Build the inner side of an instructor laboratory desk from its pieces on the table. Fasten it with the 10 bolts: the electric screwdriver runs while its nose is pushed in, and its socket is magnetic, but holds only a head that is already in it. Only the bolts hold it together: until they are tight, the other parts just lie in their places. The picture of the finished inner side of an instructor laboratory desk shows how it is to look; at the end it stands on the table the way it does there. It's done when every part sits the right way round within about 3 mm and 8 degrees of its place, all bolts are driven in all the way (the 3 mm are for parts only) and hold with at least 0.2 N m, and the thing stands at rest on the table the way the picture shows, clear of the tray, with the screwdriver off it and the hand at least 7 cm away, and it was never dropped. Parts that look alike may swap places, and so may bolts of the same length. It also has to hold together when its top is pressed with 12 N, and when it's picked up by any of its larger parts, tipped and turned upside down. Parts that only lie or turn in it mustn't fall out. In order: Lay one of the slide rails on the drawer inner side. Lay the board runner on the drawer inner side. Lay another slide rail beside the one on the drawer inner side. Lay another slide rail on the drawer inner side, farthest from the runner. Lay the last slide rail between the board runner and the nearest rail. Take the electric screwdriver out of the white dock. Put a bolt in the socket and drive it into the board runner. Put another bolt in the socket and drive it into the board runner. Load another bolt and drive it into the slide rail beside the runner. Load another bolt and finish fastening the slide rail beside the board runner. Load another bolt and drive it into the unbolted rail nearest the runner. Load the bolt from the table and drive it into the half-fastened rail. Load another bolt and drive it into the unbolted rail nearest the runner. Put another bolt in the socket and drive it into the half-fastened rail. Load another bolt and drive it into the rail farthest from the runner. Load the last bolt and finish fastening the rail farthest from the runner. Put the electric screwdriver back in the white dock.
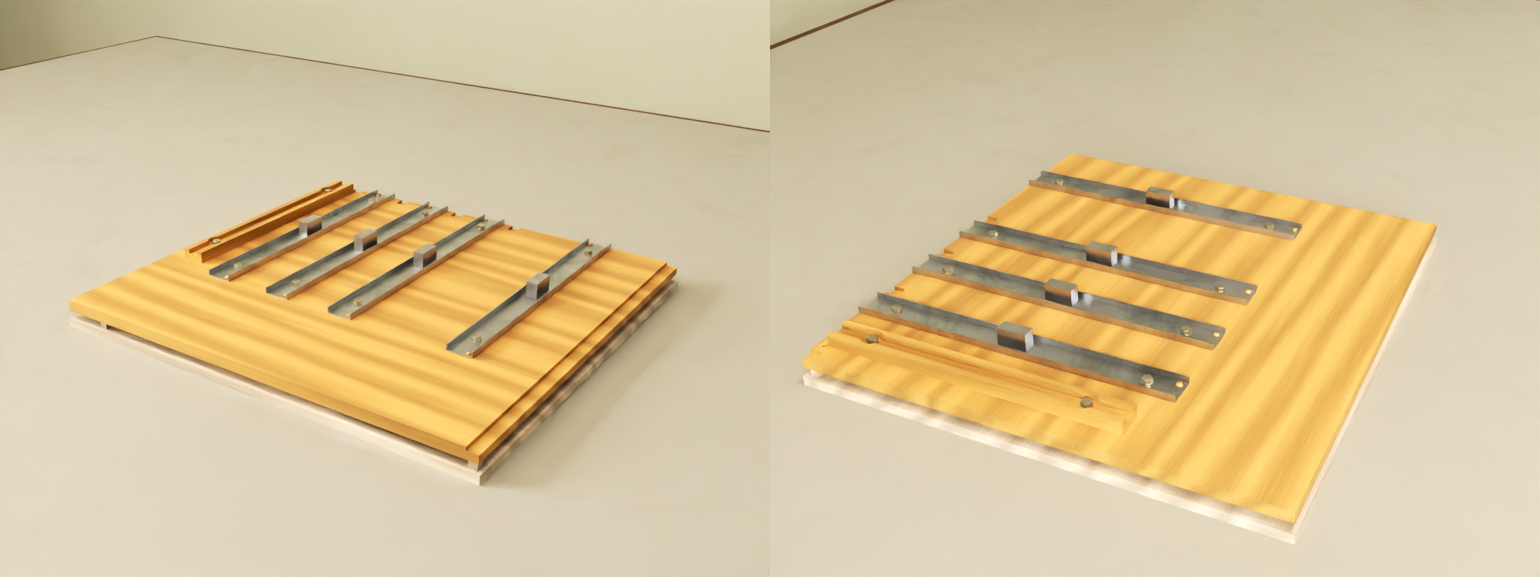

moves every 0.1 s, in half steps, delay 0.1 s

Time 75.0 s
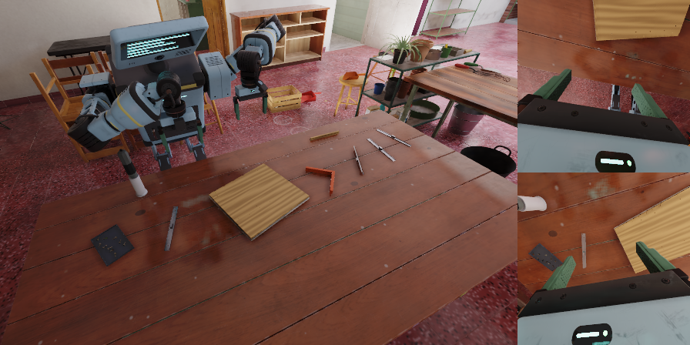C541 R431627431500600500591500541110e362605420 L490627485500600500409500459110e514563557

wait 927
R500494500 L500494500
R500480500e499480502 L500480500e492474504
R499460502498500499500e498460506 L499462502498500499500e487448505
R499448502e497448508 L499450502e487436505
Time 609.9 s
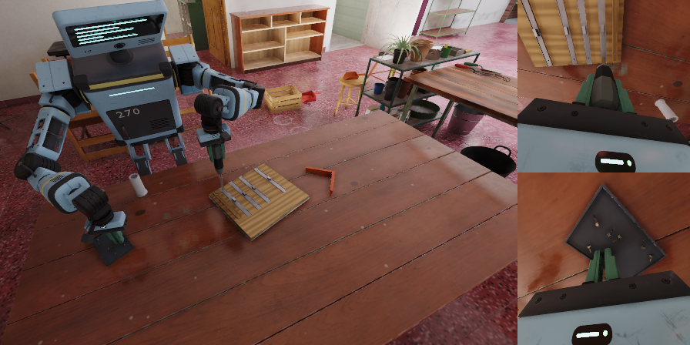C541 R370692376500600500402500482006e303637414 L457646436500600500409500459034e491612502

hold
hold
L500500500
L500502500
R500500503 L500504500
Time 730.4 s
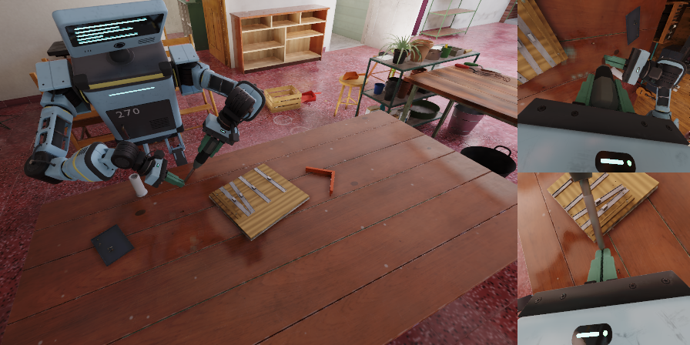C541 R425661417568573511516500401002e312635414 L451628421439579490422438487034e488612498

hold
R506490502 L494504501500500500500
R506490502
hold
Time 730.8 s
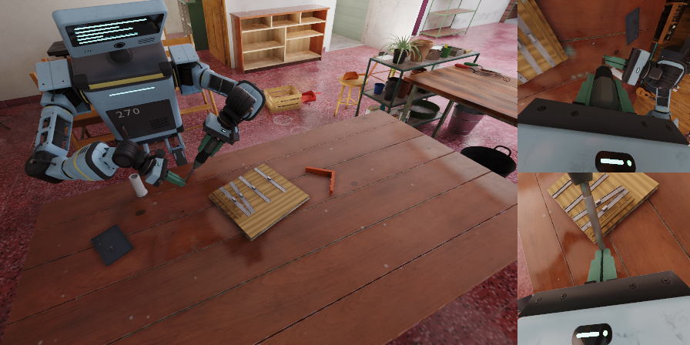C541 R426660417567573511516500401002e313635414 L451627421439579490422438487034e488612498

R503494502 L496504499
R499500502
R494502501
hold
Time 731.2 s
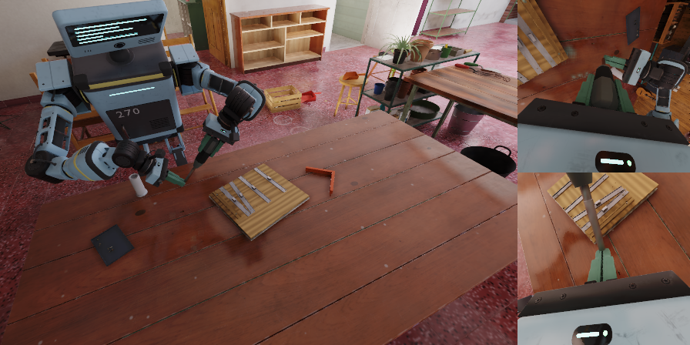C541 R426660417568573511516500401002e313635414 L451627421439579490422438487034e488612498

hold
hold
hold
Re504518508
hold
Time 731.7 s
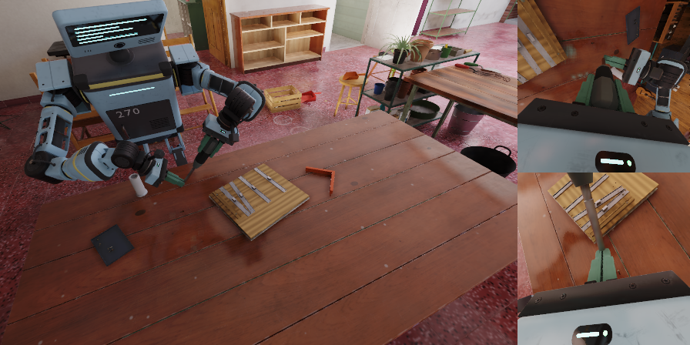C541 R426660417568573511516500401002e312635414 L451628421439579490422438487034e488613498

hold
hold
hold
hold
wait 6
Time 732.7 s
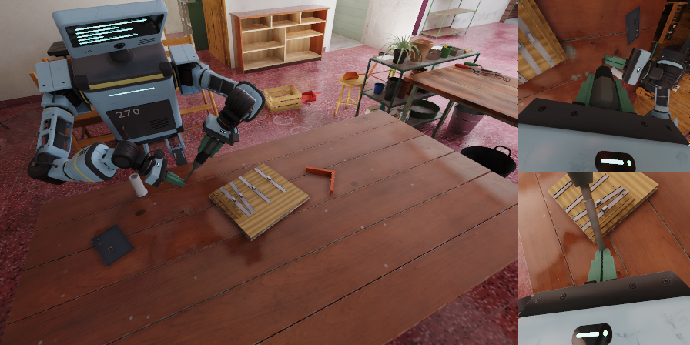C541 R426660417568573511516500401002e313638415 L451628421439579490422438487034e488613498

hold
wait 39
R502500501500500500514
R500502500500500500508
hold
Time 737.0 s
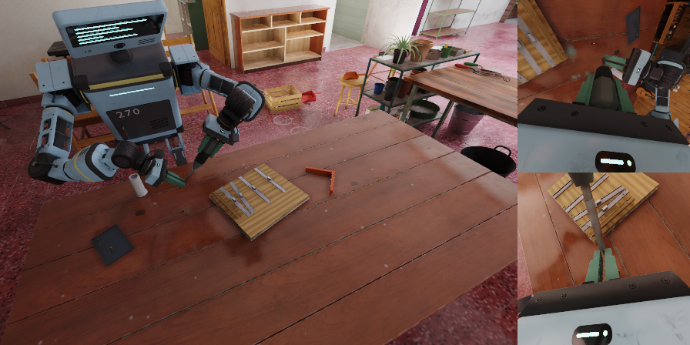C541 R426660417568573511516500401012e313638415 L451628421440579490422439487034e488613498

R497502500
L497496500
R492508501
R483520500498498499500 L502496501
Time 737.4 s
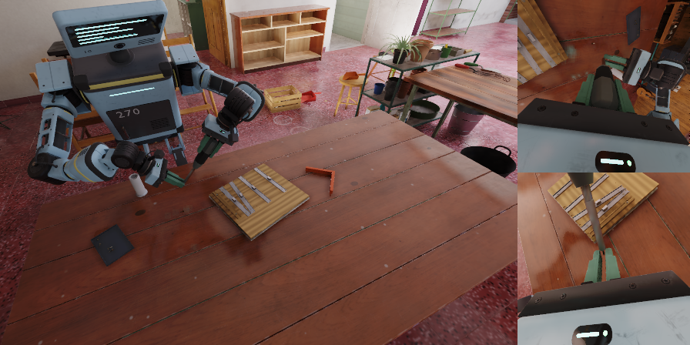C541 R425661417568572511516500401009e313638415 L450628421440579490422439487034e488613498

R476526503488488504505 L502496501
R474524506476474510500
R478516511469464513500 L500498510502498497500
R484512513465460515500 L502498521503496492500
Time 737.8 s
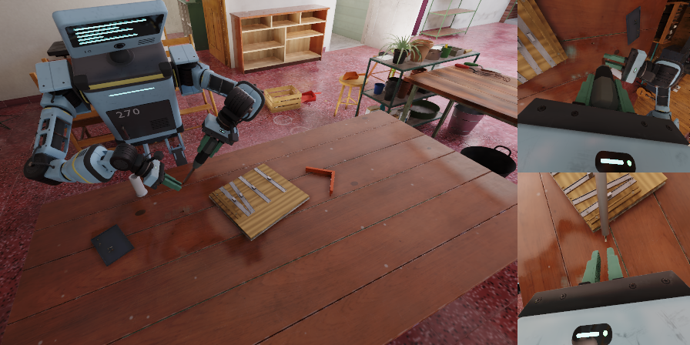C541 R420666418563577510529489405014e310638415 L450628421440579490422439487034e488613498

R488508514464456516500 L505500538506496485500
R488506514467454516504 L508502552509494477500
R488506514470454515500 L508500559511490474500
R488504514471452517500 L508498562511488474500
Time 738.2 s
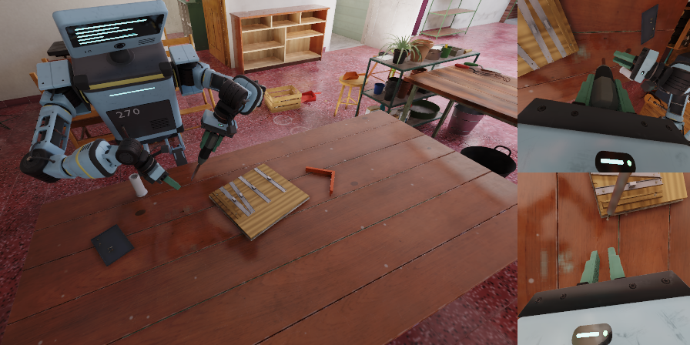C541 R417668421550586508561471426018e313632413 L451629430452588492415452480034e491611503

R488504514473452518500 L508500562510490472500e519476535
R488504514473452518505 L511502561510490472500
R488504514476450517500 L511498561510488472500
R488504514480448518500 L510496563508488471500e513468534
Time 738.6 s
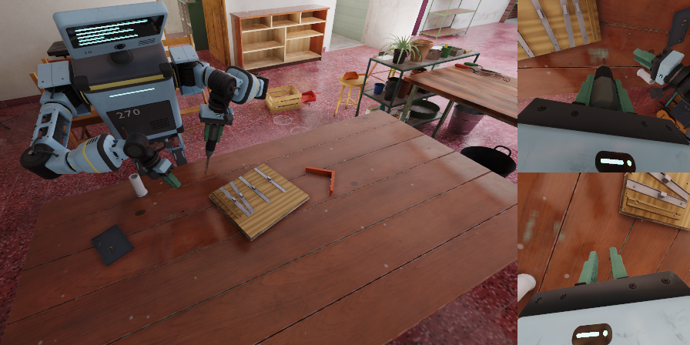C541 R415669424536593505586469460023e318626411 L454629444473596495409473469034e495607511

R487506515482448519500 L508500562508488471500e512458535
R487504515482448519504 L506498558507490473500e510458531
R488504514485448519500 L504498547505492479500
R486506512488448521500 L503498534503494485500e504480515
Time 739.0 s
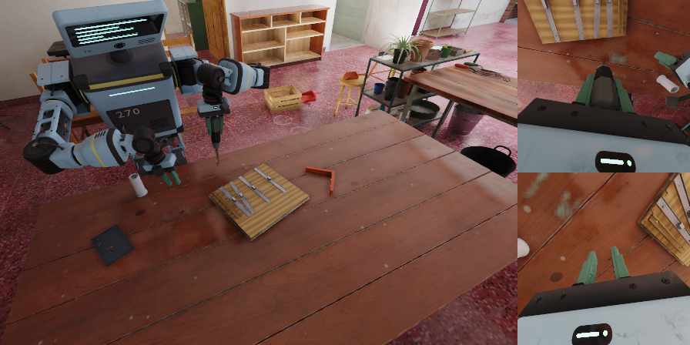C541 R412670427521598503598479502027e324620411 L455629457495600499408495461033e498599518

R486502512489446519500 L503498517
R486502512491446520504 L501498506501498498500
R490500510493456517500
R494500508496470512500
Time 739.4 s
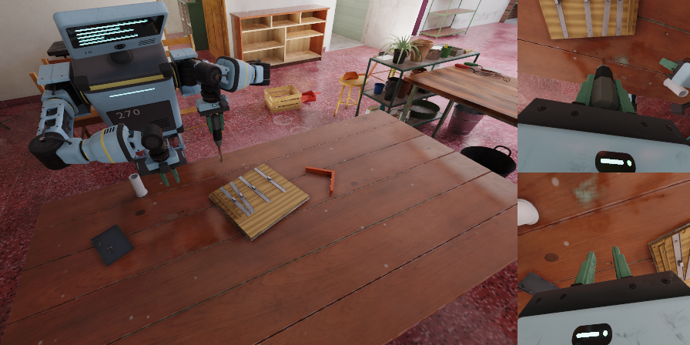C541 R409671430505600500591495541031e331616412 L456629460500600500409500458034e499597520

R494502505500482507500
hold
hold
hold
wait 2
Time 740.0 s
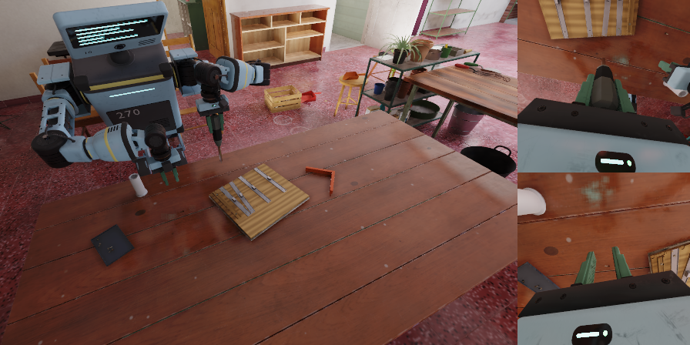C541 R408671431501600500586499551031e333614412 L456630460500600500409500458034e499597520

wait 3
B500501500
B502505500
B503510500
R503500500 B505515500
B506519500
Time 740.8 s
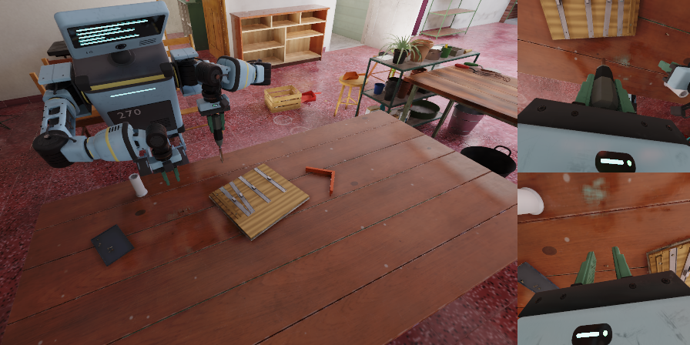C541 R410671431501600500586499551031e335614413 L457629460500600500409500459034e501597520

B508523500
B509526500
B510529500
B510532500
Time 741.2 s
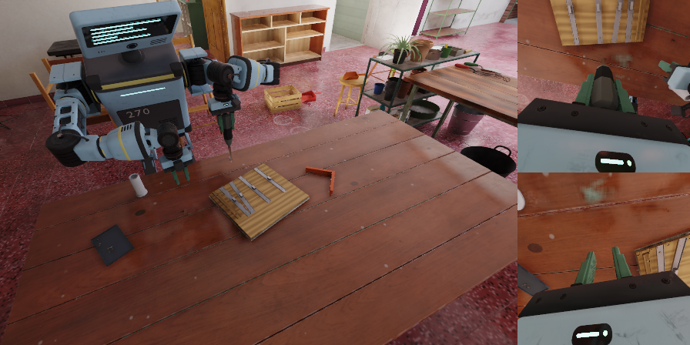C541 R421671432501600500586499551031e345614414 L468629461500600500409500459034e511597521

B511535500
B512536500
B512537500
B512537500
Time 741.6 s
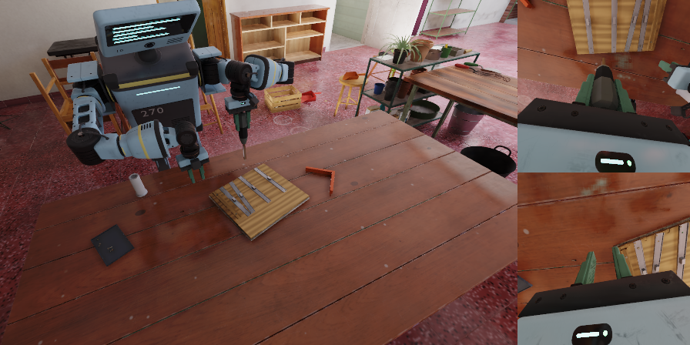C541 R436671434501600500586499551031e361614415 L484629463500600500409500459034e527597523

B512536500
B511535500
B511533500
B510531500
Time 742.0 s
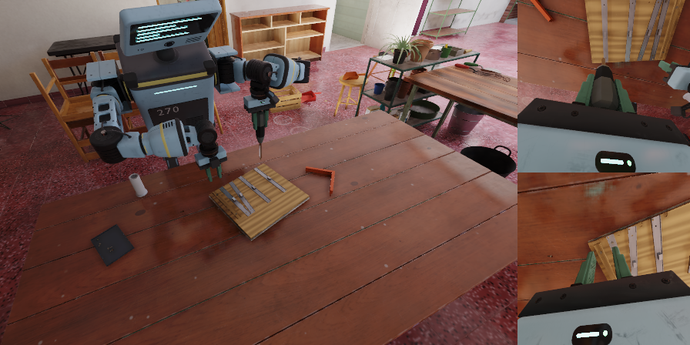C541 R453671435501600500586499551031e378614417 L501630465499600500409500458034e544597525

B509528500
B508525500
B507521500
B506517500
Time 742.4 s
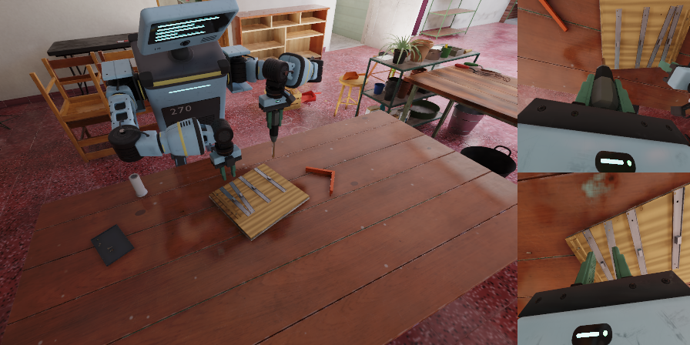C541 R467671437501600500586499551031e391614418 L514630466499600500409499459034e557597526

B504512500
B503507500
L497496500500500497500
hold
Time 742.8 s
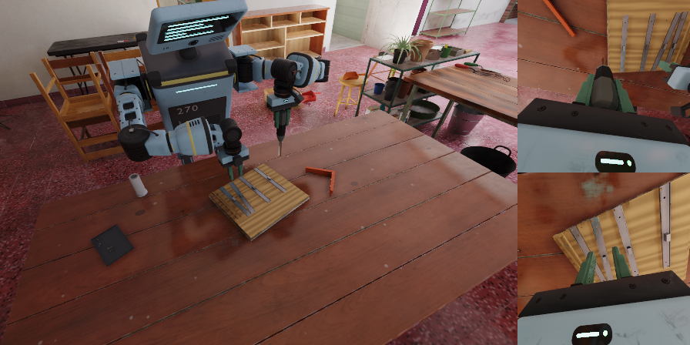C541 R473671437501600500586500551031e397614419 L520630467499600500409499459034e563597526

hold
hold
hold
hold
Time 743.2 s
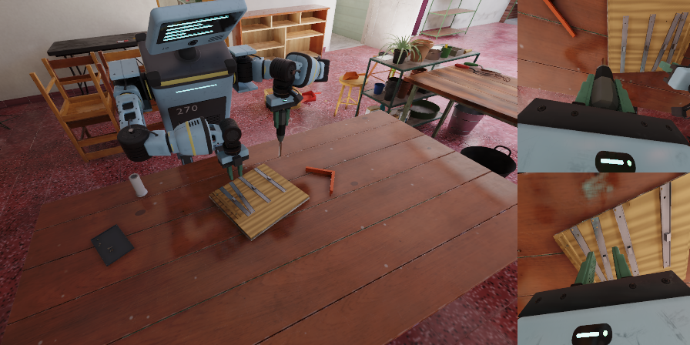C541 R472671437501600500586499551031e397614419 L520629466501600500409501459034e563597526

hold
hold
hold
hold
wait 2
